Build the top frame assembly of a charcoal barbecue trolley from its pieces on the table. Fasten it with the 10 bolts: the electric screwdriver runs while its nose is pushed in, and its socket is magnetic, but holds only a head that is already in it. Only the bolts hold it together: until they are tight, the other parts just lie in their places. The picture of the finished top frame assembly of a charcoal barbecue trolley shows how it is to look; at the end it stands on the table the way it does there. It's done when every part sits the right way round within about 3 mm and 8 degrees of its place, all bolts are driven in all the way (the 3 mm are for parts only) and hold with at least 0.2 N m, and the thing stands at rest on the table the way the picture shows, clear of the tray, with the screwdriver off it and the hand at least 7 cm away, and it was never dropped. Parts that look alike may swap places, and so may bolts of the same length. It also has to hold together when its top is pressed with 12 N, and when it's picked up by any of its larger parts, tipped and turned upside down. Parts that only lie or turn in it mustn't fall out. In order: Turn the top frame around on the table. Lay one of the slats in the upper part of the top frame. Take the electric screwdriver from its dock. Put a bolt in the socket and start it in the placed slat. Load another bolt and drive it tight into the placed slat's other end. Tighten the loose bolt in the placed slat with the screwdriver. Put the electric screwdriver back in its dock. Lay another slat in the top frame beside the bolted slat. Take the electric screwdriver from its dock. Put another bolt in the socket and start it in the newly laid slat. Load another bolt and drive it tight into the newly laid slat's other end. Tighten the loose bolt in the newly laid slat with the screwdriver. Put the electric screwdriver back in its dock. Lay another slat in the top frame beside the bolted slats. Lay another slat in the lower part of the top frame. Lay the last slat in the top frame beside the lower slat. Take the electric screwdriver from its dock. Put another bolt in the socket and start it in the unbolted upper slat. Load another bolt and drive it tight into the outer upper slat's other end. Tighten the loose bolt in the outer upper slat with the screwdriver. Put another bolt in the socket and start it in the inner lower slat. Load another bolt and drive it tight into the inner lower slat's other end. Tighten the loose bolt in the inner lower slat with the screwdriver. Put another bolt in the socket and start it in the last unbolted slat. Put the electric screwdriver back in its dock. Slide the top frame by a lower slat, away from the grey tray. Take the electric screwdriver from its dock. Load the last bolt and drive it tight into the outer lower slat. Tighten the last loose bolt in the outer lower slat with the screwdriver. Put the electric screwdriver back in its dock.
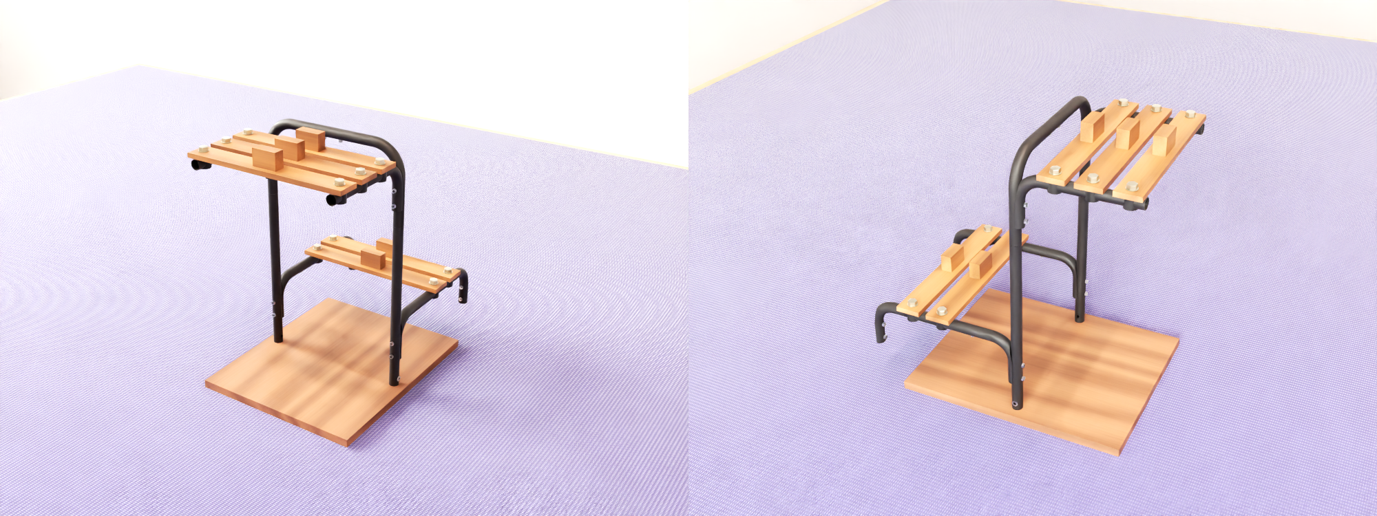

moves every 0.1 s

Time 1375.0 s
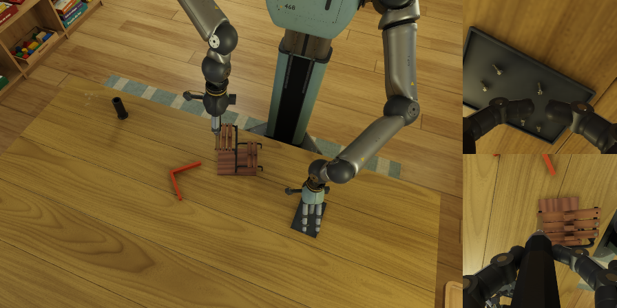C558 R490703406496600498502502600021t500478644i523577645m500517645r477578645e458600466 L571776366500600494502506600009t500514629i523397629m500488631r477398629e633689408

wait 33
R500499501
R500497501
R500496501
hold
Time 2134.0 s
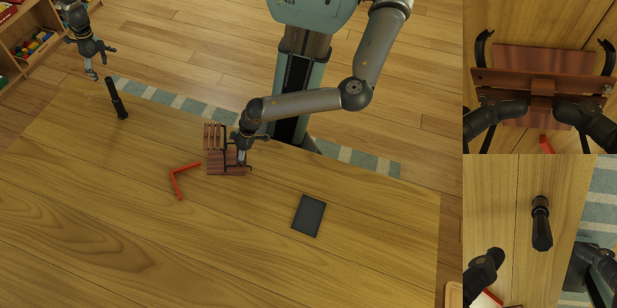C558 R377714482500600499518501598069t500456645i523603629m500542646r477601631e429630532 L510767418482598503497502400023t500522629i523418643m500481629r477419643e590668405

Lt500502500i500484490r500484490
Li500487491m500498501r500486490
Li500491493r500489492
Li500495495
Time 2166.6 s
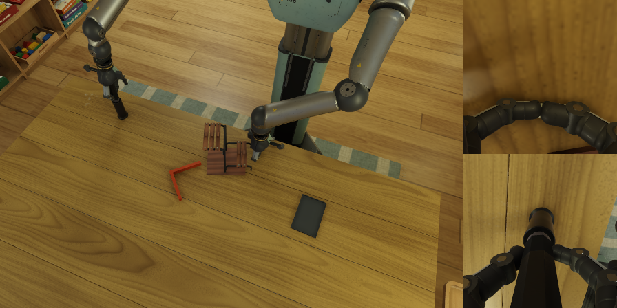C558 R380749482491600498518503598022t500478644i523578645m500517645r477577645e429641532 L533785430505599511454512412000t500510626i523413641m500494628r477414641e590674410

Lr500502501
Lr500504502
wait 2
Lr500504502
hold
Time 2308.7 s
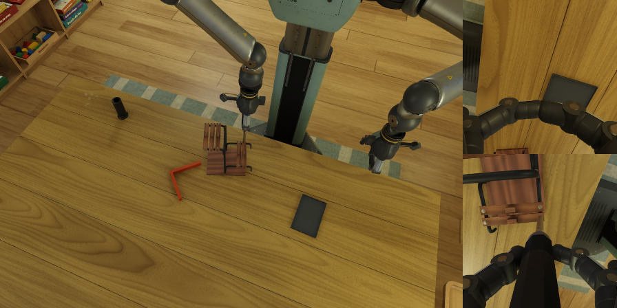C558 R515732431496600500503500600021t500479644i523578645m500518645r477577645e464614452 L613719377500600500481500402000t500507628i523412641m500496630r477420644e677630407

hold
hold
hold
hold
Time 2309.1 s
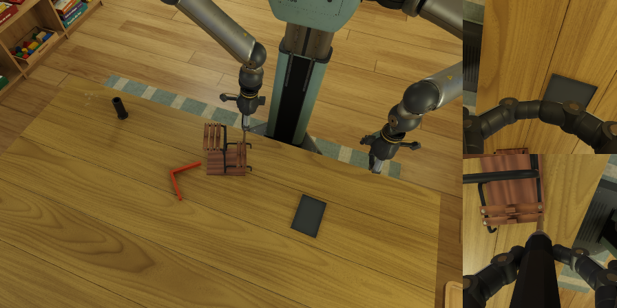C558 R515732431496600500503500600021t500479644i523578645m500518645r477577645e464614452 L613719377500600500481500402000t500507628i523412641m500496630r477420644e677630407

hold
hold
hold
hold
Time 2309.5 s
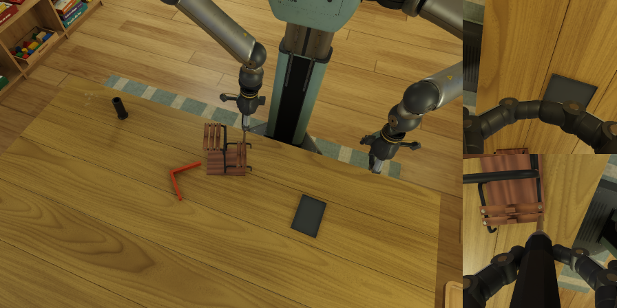C558 R515732431496600500503500600021t500479644i523578645m500518645r477577645e464614452 L613719377500600500481500402000t500507628i523412641m500496630r477420644e677630407

hold
hold
hold
hold
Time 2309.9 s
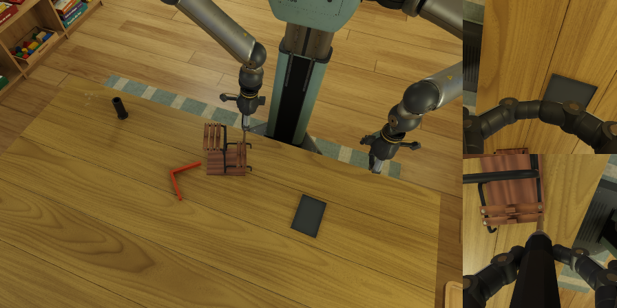C558 R515732431496600500503500600021t500479644i523578645m500518645r477577645e464614452 L613719377500600500481500402000t500507628i523412641m500496630r477420644e677630407

hold
hold
hold
hold
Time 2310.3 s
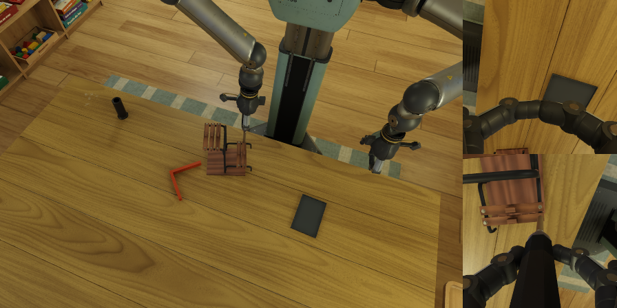C558 R515732431496600500503500600021t500479644i523578645m500518645r477577645e464614452 L613719377500600500481500402000t500507628i523412641m500496630r477420644e677630407

hold
hold
hold
hold
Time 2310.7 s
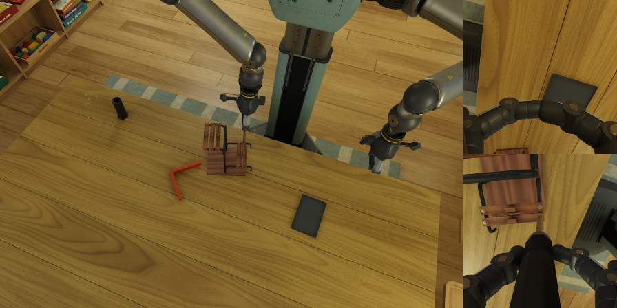C558 R515732431496600500503500600021t500479644i523578645m500518645r477577645e464614452 L613719377500600500481500402000t500507628i523412641m500496630r477420644e677630407

hold
hold
hold
hold
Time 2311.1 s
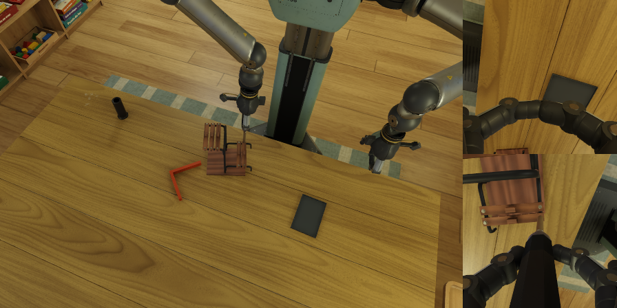C558 R515732431496600500503500600021t500479644i523578645m500518645r477577645e464614452 L613719377500600500481500402000t500507628i523412641m500496630r477420644e677630407

hold
hold
hold
hold
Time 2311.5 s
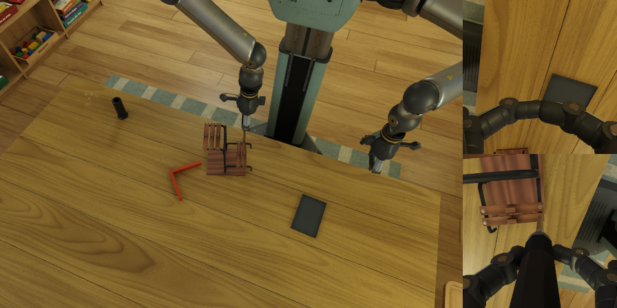C558 R515732431496600500503500600021t500479644i523578645m500518645r477577645e464614452 L613719377500600500481500402000t500507628i523412641m500496630r477420644e677630407

hold
Rm500471485
hold
hold
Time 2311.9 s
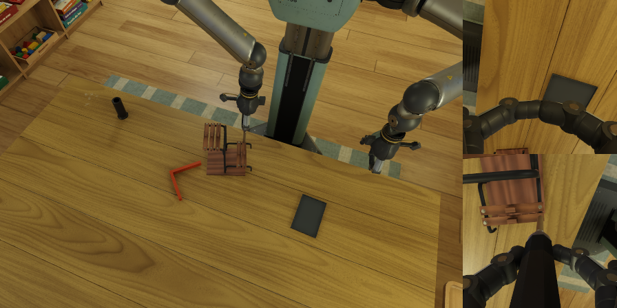C558 R515732431496600500503500600021t500479644i523578645m500517645r477577645e464614452 L613719377500600500481500402000t500507628i523412641m500496630r477420644e677630407

hold
hold
hold
R500498501
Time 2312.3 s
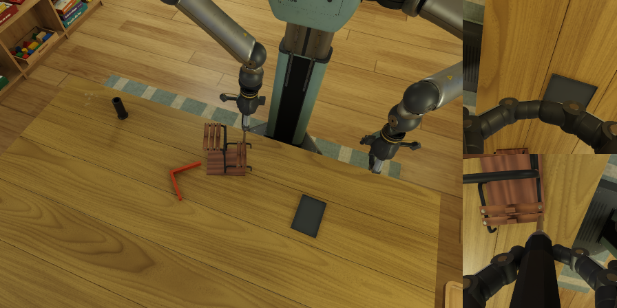C558 R515732431496600500503500600021t500479644i523578645m500517645r477577645e464614452 L613719377500600500481500402000t500507628i523412641m500496630r477420644e677630407

R500497501
R500497501
hold
R500500502
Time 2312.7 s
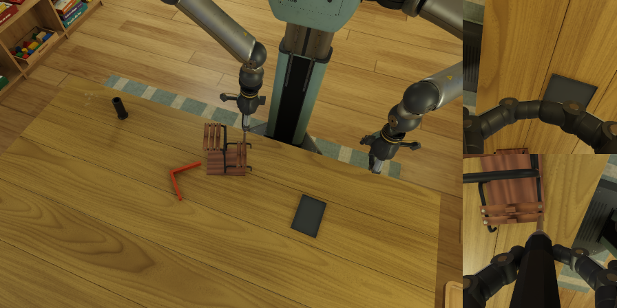C558 R515732431496600500503500600021t500479644i523578645m500517645r477577645e464614452 L613719377500600500481500402000t500507628i523412641m500496630r477420644e677630407

R500501502
hold
R499500501
hold
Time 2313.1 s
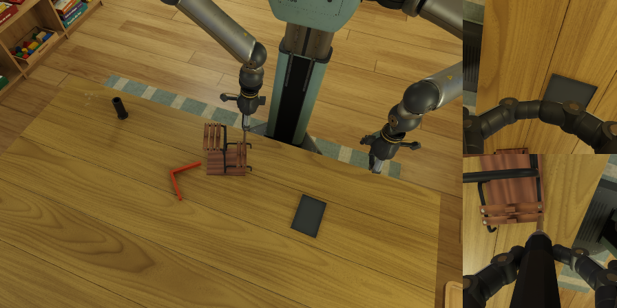C558 R516732431496600500503501600021t500479644i523578645m500517645r477577645e464614452 L613719377500600500481500402000t500507628i523412641m500496630r477420644e677630407

hold
hold
hold
hold
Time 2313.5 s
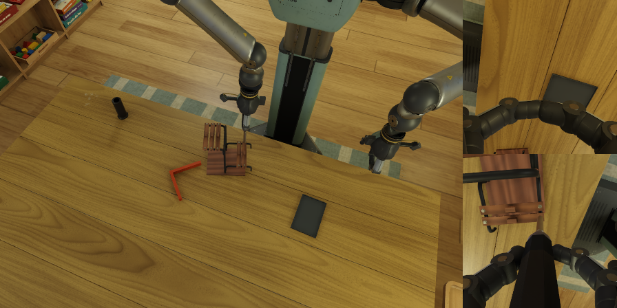C558 R515732431496600500503500600021t500479644i523578645m500517645r477577645e464614452 L613719377500600500481500402000t500507628i523412641m500496630r477420644e677630407

hold
hold
hold
hold
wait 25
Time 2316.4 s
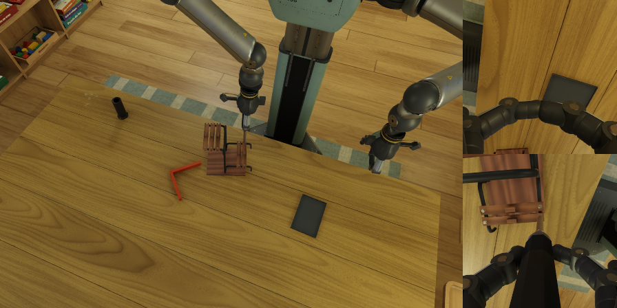C558 R515732431496600500503500600021t500479644i523578645m500517645r477577645e464614452 L613719377500600500481500402000t500507628i523412641m500496630r477420644e677630407

R500498501
R499497501
R499496501
R499497502
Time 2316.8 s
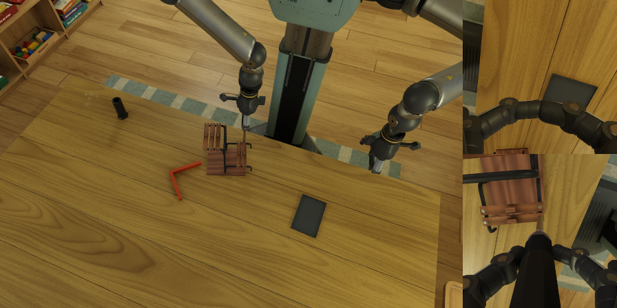C558 R515732431496600500503500600021t500479644i523578645m500517645r477577645e464614452 L613719377500600500481500402000t500507628i523412641m500496630r477420644e677630407

R500499502
R499502502
R499501501
hold
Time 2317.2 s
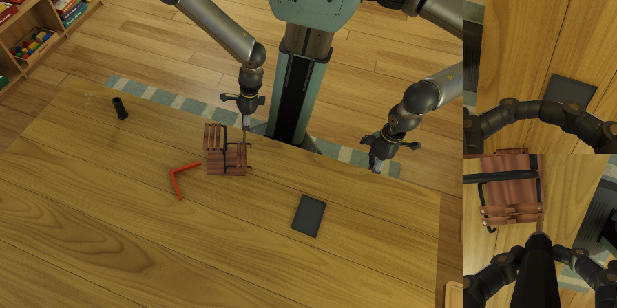C558 R515732431496600500503501600021t500479644i523578645m500517645r477577645e464614452 L613719377500600500481500402000t500507628i523412641m500496630r477420644e677630407

hold
hold
hold
hold
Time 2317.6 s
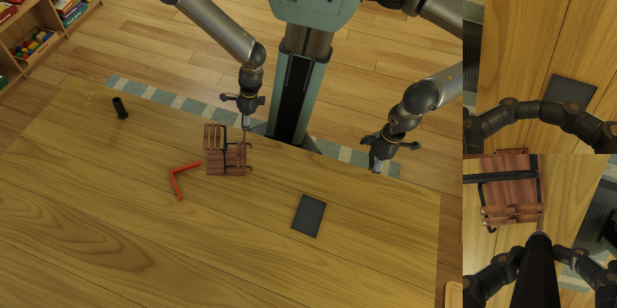C558 R515732431496600500503500600021t500479644i523578645m500517645r477577645e464614452 L613719377500600500481500402000t500507628i523412641m500496630r477420644e677630407

hold
hold
hold
hold
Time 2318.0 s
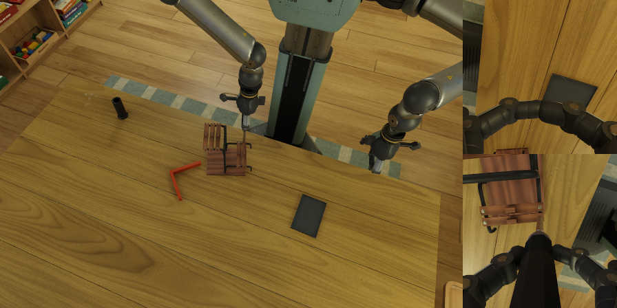C558 R515732431496600500503500600021t500479644i523578645m500517645r477577645e464614452 L613719377500600500481500402000t500507628i523412641m500496630r477420644e677630407

hold
hold
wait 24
R500498501
R500497501
